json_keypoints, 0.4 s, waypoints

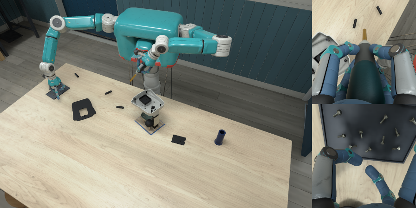R 397 -587 33, 0 0 -100, -58 82 0, 12, tips 0 -13 111, 96 0 109, 0 13 111, -95 0 110. L 368 68 354, 0 -57 -82, -34 -77 54, 22, tips 0 20 122, 18 0 123, 0 -16 123, -18 0 123. Base. Camera 1230 432 1079, -64 -21 -74, -30 96 -1
{"right": {"points": [396.7, -587.2, 152.6, 405.7, -600.2, 32.6, 387.3, -574.2, 32.6], "thumb": [0.0, -12.7, 111.0], "index": [95.9, 0.0, 108.6], "middle": [0.0, 12.5, 111.2], "ring": [-94.8, 0.0, 109.8]}, "left": {"points": [368.2, 136.2, 452.9, 360.8, 51.4, 365.7, 375.4, 84.1, 343.0], "thumb": [0.0, 19.8, 122.5], "index": [17.7, 0.0, 122.6], "middle": [0.0, -16.0, 122.8], "ring": [-18.0, 0.0, 122.8]}, "base": [0.0, 0.0, 0.000]}

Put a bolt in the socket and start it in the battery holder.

{"right": {"points": [392.1, -591.1, 117.1, 400.9, -603.8, -3.0, 382.2, -578.3, -2.8], "thumb": [0.0, -12.6, 111.0], "index": [96.7, 0.0, 108.4], "middle": [0.0, 13.7, 112.0], "ring": [-95.8, 0.0, 108.8]}, "left": {"points": [368.0, 136.4, 453.7, 363.2, 57.3, 362.6, 372.7, 78.6, 347.7], "thumb": [1.0, -2.2, 110.5], "index": [-12.3, -3.0, 102.6], "middle": [3.0, 19.0, 94.8], "ring": [15.0, -2.0, 99.8]}}
